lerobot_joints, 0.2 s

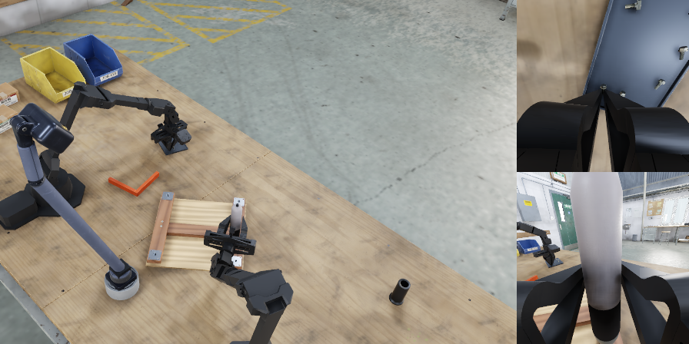R joints 68 -8 147 -134 58 -28, 314 -166 204, 86 51 -1, 51 -86 1, 32. L joints 12 30 88 0 62 -82, 516 375 15, 0 0 -100, 100 -6 0, 2. Camera -453 -778 1339, 59 43 -69, 66 -74 10
{"right_j1.pos": 68.3, "right_j2.pos": -7.9, "right_j3.pos": 147.0, "right_j4.pos": -134.2, "right_j5.pos": 57.9, "right_j6.pos": -28.3, "right_grip.pos": 48, "left_j1.pos": 11.8, "left_j2.pos": 29.8, "left_j3.pos": 88.0, "left_j4.pos": -0.2, "left_j5.pos": 62.2, "left_j6.pos": -81.8, "left_grip.pos": 3}

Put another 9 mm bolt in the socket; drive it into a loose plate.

{"right_j1.pos": 68.4, "right_j2.pos": -7.7, "right_j3.pos": 147.0, "right_j4.pos": -134.3, "right_j5.pos": 58.1, "right_j6.pos": -28.3, "right_grip.pos": 32, "left_j1.pos": 11.8, "left_j2.pos": 29.8, "left_j3.pos": 88.0, "left_j4.pos": -0.2, "left_j5.pos": 62.2, "left_j6.pos": -81.8, "left_grip.pos": 0}
